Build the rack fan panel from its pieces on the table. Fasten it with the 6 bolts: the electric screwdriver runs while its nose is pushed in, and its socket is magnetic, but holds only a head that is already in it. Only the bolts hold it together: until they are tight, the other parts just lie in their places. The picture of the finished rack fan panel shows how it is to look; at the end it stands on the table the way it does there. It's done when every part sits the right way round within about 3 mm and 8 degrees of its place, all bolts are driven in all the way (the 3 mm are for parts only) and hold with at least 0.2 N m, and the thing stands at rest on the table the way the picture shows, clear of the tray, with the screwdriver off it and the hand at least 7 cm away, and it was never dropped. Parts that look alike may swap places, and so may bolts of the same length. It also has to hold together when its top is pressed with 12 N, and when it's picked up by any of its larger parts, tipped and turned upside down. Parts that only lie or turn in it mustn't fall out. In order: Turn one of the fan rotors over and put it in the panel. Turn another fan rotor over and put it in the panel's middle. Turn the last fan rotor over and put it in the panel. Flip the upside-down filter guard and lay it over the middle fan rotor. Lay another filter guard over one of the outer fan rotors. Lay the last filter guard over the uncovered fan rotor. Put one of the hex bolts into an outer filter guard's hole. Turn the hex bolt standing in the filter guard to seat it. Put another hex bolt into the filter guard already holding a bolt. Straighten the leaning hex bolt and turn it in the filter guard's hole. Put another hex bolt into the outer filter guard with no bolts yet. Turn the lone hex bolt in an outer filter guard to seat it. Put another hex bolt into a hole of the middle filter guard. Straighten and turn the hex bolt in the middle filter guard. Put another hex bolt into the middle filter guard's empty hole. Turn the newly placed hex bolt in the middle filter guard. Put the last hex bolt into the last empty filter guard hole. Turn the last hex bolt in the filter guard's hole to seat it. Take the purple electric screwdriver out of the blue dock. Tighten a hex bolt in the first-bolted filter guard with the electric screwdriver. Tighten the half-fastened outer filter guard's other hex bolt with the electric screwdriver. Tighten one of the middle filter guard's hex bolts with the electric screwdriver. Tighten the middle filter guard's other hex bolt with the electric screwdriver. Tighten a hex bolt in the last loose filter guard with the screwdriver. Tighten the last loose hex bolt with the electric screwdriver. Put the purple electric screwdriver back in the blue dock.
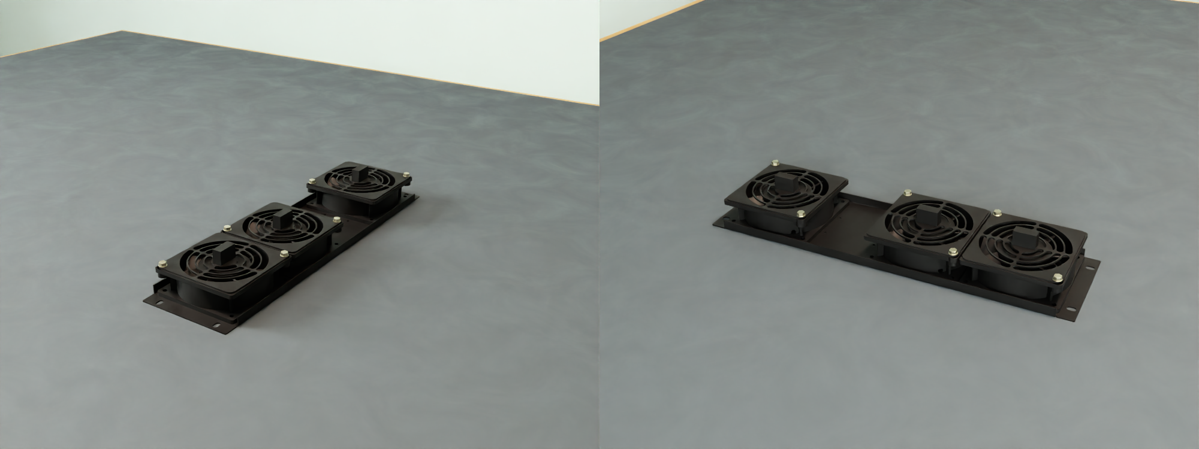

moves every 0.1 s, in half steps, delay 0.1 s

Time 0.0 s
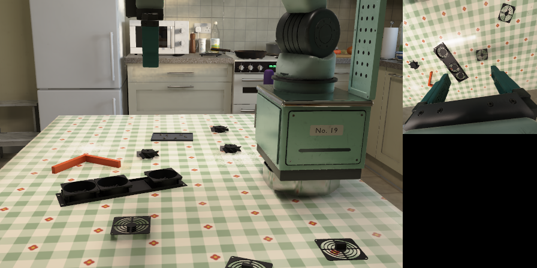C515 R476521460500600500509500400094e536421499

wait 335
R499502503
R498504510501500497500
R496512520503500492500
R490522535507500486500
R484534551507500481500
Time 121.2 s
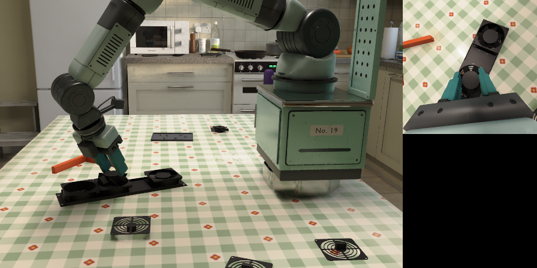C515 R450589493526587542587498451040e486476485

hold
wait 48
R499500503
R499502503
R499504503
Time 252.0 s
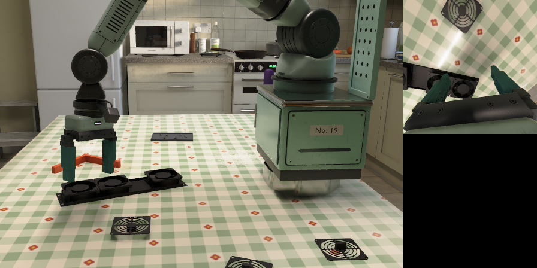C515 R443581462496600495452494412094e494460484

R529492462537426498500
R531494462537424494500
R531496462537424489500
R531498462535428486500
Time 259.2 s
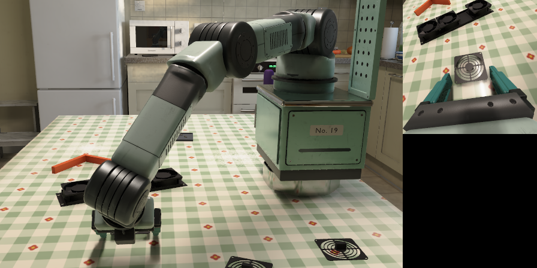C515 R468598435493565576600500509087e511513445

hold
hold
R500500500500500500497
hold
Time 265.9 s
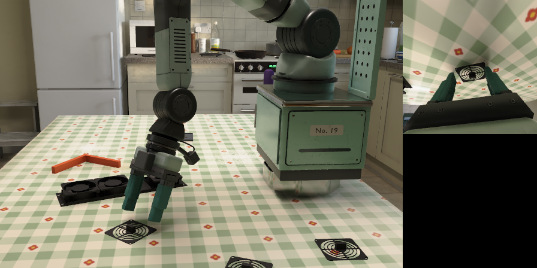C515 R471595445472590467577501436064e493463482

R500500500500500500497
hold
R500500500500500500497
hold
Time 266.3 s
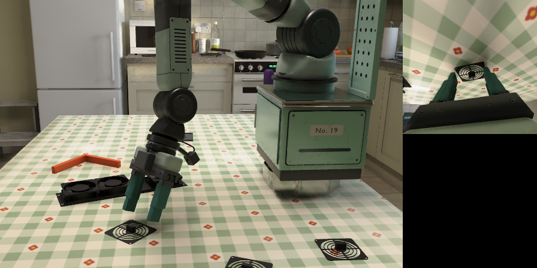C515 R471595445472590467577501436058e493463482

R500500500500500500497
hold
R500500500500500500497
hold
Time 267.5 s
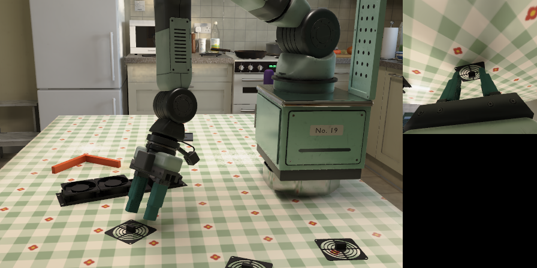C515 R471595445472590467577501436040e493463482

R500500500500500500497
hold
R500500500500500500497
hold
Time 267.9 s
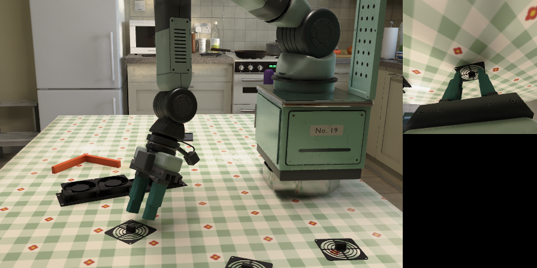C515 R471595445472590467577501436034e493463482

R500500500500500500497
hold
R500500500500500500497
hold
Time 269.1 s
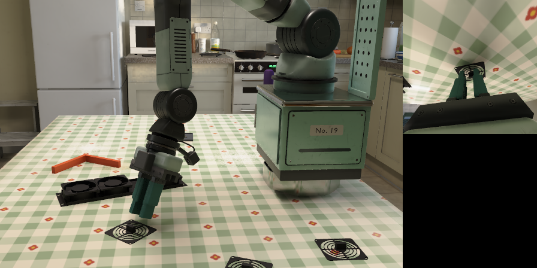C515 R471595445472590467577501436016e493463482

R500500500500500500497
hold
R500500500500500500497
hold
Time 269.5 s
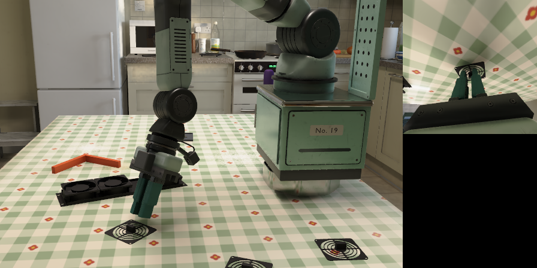C515 R471595445472590467577501436010e493463482

R500500500500500500497
hold
R500500500500500500497
hold
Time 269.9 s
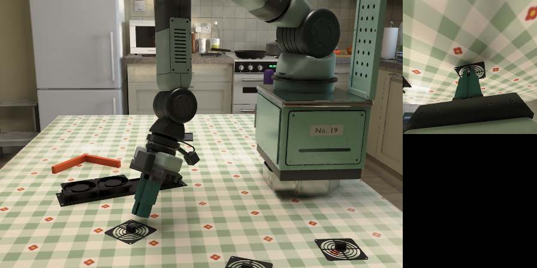C515 R471595445472590467577501436000e493463482

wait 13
R499500498503498497500
R497498497507498492531
R492496493515498489500
R490494487521498484500
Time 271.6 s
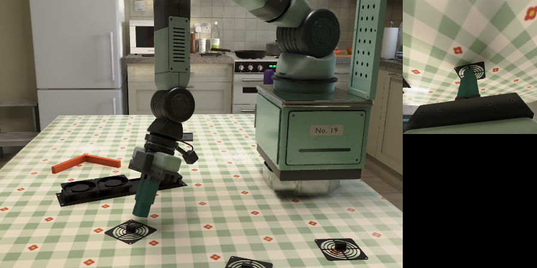C515 R471595445474592469577500436000e494462482

R490494483527496478500
R490492483530496475500
R491492485527496477500
R492492488524496480500
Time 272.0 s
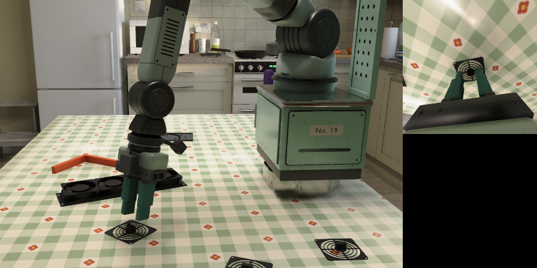C515 R469594442489598486579500438031e500462472

R494494492518498487500
R497496495510498493500
R499498498505498496500
R500500500
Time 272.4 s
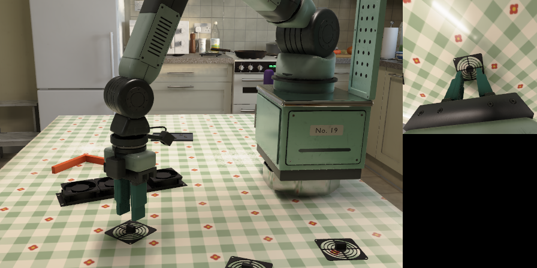C515 R467593440499600499580500440031e503465466

hold
hold
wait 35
R500504500
R500510500
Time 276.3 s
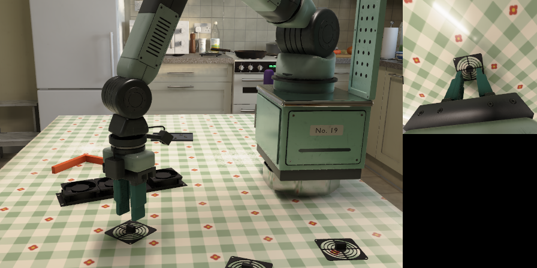C515 R467593440500600499580499440031e503465466

R499518498
R499526498
R500528500
R500524500
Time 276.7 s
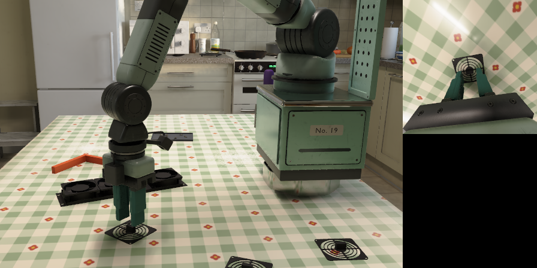C515 R467597439500600499580499440031e501469464

R500516500
R500508500500500500483
hold
R500502500
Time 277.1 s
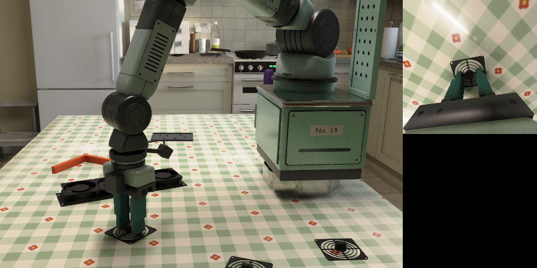C515 R467600439500600499580499440031e501471464

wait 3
R500500500500500500496
hold
hold
Re492500510
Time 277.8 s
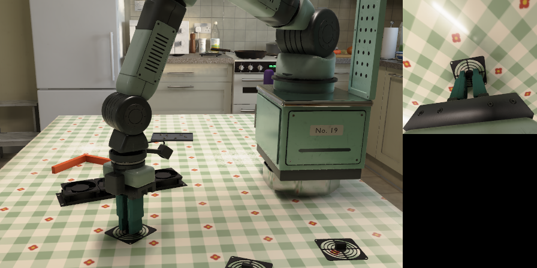C515 R467600439500600499580499440017e501471464

hold
hold
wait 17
R500498500
R499494503
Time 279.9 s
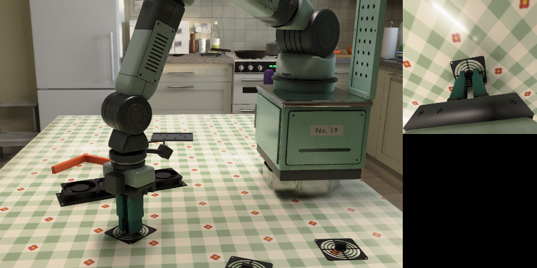C515 R467600439500600500580499440017e500471465

R497484508500496500500
R492474517500490500500
R488464532500480500500
R481456550500468500500
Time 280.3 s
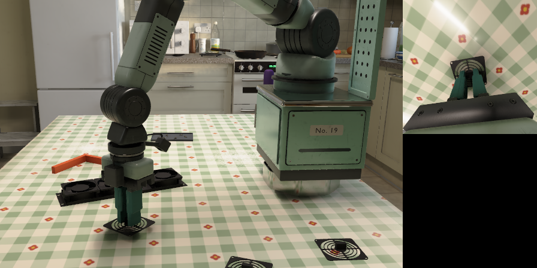C515 R466595443500600500585500447017e499466469

R473454565500460500500
R468458579500452500500
R468466588500448500500
R468476588502446499500
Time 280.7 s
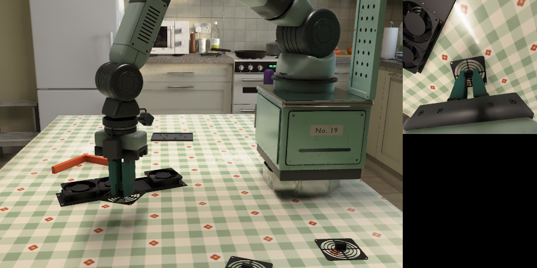C515 R460587457500600499597500474017e496460481

R469486589502446499500
R470496591499444498500
R471508589499444498500
R471520584500448500500
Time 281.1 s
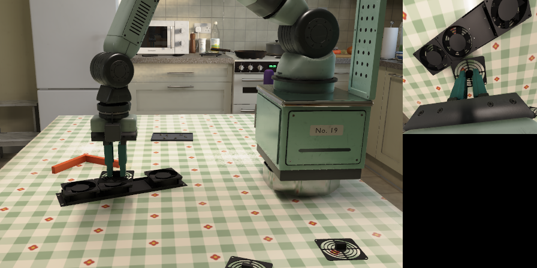C515 R453585479501600500598499520017e490458503

R475528569500458500500
R481530550500470500500
R490524531501482502500
R496518515501490502500
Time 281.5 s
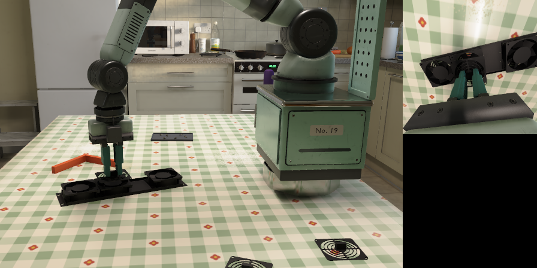C515 R449590490501600500591499542017e486463512

R498510505
R498504501
hold
hold
hold
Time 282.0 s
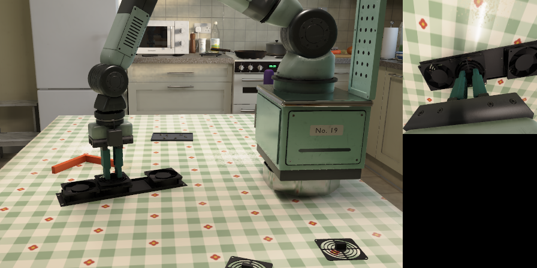C515 R448592491500600500590500544017e485464512

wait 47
R500502500
hold
R502504499
R502506499
R500506500
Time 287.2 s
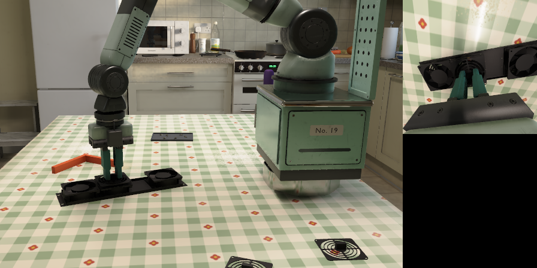C515 R449592491500600500590499544017e485464512

R498506501
hold
R500504500
hold
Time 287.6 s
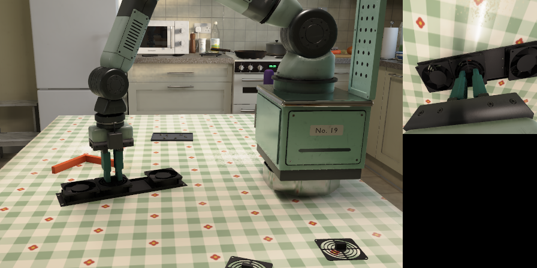C515 R449593491501600500590499544017e484465512

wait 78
R499502503
hold
hold
hold
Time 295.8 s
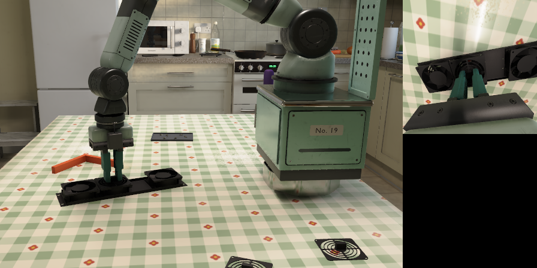C515 R448594491500600500590500544017e484465512

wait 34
R500502500499500498514
R500502500499500498509
R500502500500500500500
hold
hold
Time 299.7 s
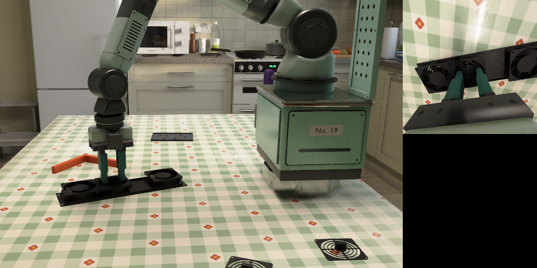C515 R449594491501600500590499544026e484465513

hold
R500498500
R500494500
R500490500
R500484500
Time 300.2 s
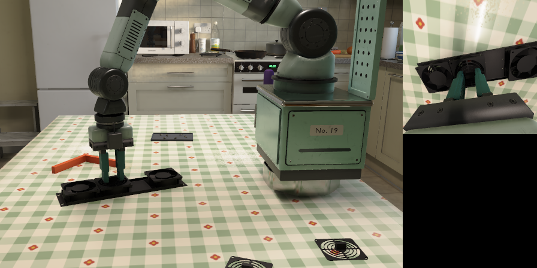C515 R449593491501600500590499544026e485464513

R500478500
R500480500
R500484500
R500490500
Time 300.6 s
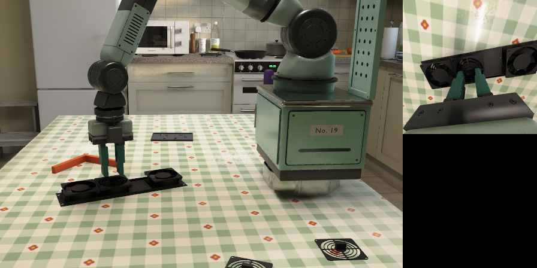C515 R449590491501600500590499544026e486462513

hold
hold
hold
Re498504514
hold
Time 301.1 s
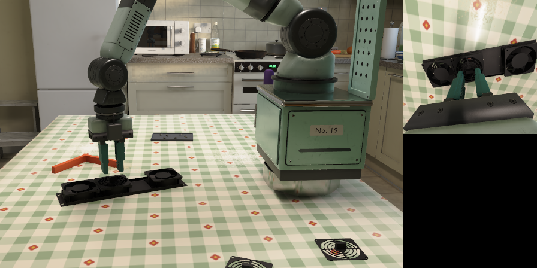C515 R449588491501600500590499544026e486461515

hold
hold
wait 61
R503500497
R508500488500502500500
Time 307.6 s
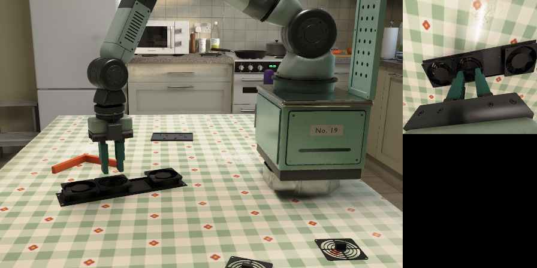C515 R449588491501600500590499544026e486462515

R517502475500506500505
R528502456500508500500
R541504437500512500500
R552504421500516500500
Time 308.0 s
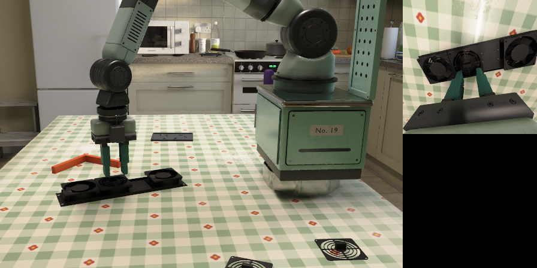C515 R453589484501600500592499540031e487460507

R558504411500518500500
R561504408500520500500
R559502413500522500500
R559500413500522500500
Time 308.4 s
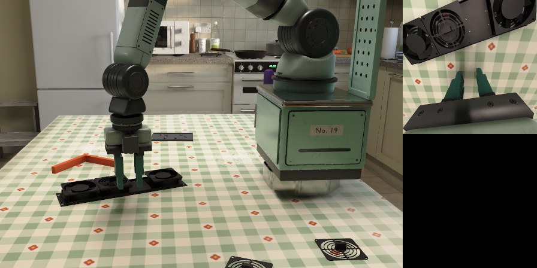C515 R465590465501600500596499526031e493458490

R562500414500524500500
R565502412500524500500
R566502414500526500500
R570502413500526500500
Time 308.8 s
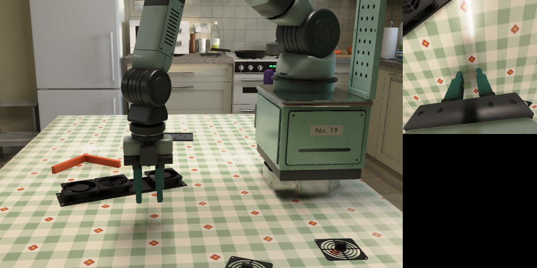C515 R479590447501600500600499509031e502458473

R569502420500524500500
R572502418500524500500
R573504424500524500500
R578506426500522500500
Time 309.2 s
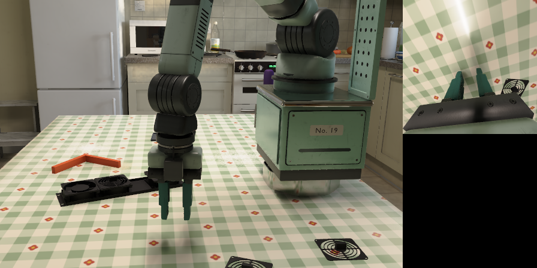C515 R492590432500600500600500493031e511458462

R579506428500520500500
R582506429498520501500
R576506436498518501500
R568506442500514500500
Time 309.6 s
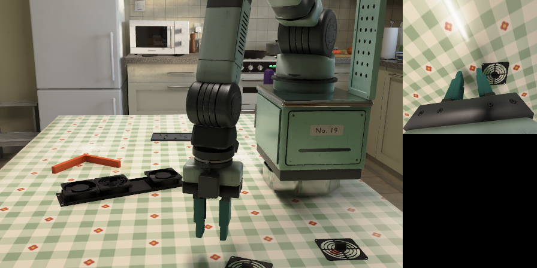C515 R511592414500600499597500475031e528461448

R552506456500512500500
R537504470
R519502484500504500500
R507500492
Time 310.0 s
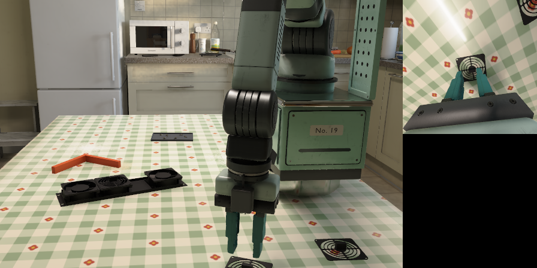C515 R521593406500600500595500468031e535462443

hold
hold
hold
hold
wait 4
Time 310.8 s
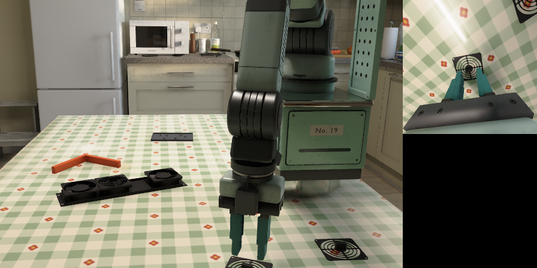C515 R521593405500600500595500467031e535463443

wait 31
R501504502
R499508503
R498516501
R498524501
R499526503
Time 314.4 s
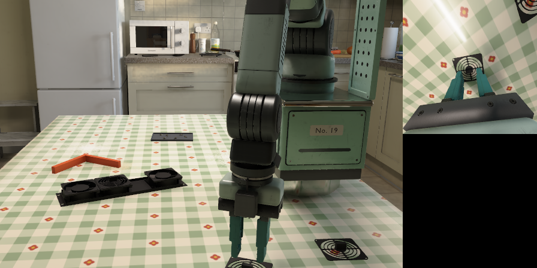C515 R521595406500600500595500467031e534465442

R499524503500498500500
R498518501
R500510500
R500504500500500500483
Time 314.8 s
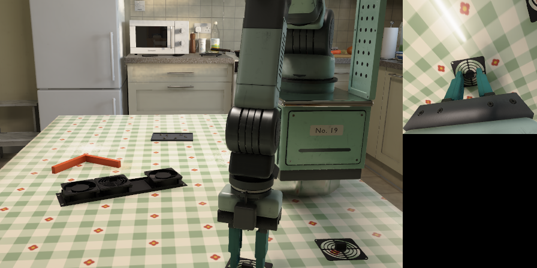C515 R521599406500600500595500468031e533468441

R500502500
hold
hold
hold
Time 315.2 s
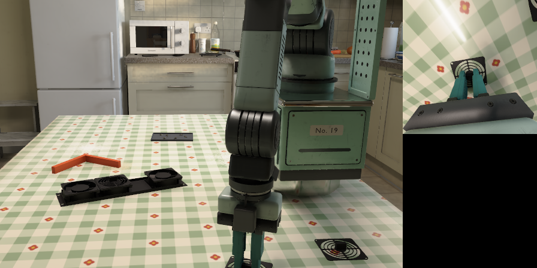C515 R521600406500600500595500468017e533468441

hold
R500500500500500500496
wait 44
R500496500
R497492503
R492484512500496500500
R485478525500490500500
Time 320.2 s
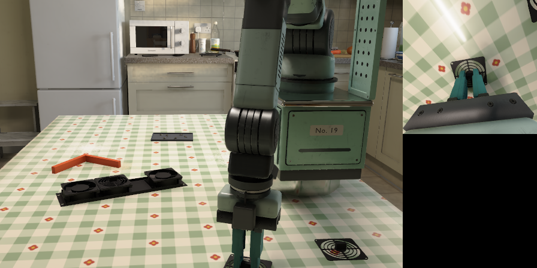C515 R520598407500600500595500469017e533467442

R475472542500484500500
R470472558500478500500
R464474574499474498500
R461478582499474498500
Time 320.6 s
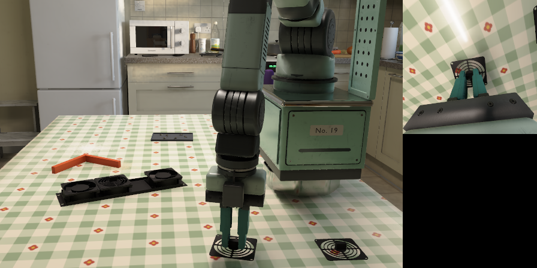C515 R514593419500600499599500484017e526459449

R460480589500474500500
R465482591502476499500
R464484594502478499500
R463486592500480500500
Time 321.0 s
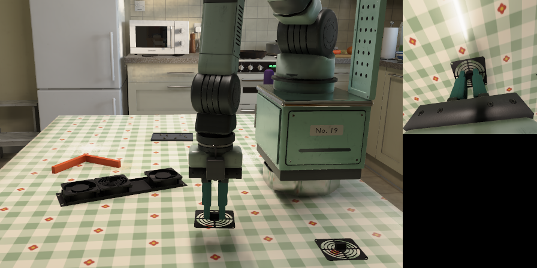C515 R506589438501600499600499502017e517452462

R465490591501480502500
R464490594501480502500
R463490592502482499500
R462492595502484499500
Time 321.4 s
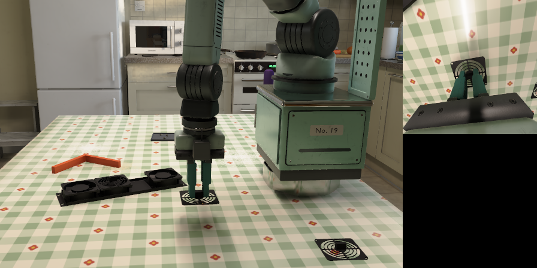C515 R499587455500600499599500515017e512449470

R463496592500484500500
R463498592500482500500
R462500595500484500500
R461502591500484500500
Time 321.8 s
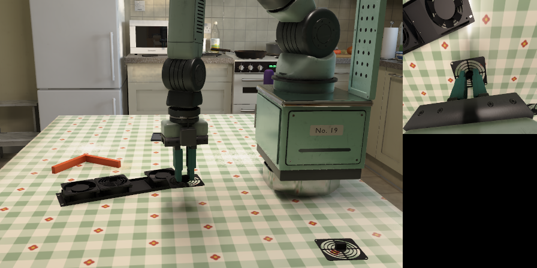C515 R491586477501600499596500528017e502447489

R460506594500484500500
R461510591502484499500
R461514582503486501500
R464516570501488502500
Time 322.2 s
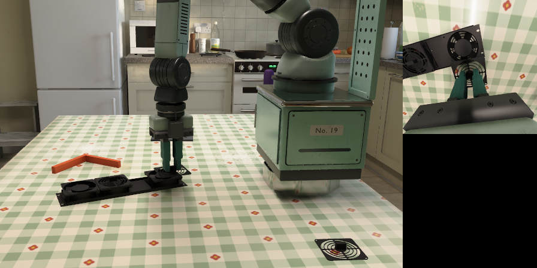C515 R482588496501600500592499539017e495449506

R473518556500492500500
R481518540500494500500
R488516521
R495510509500498500500
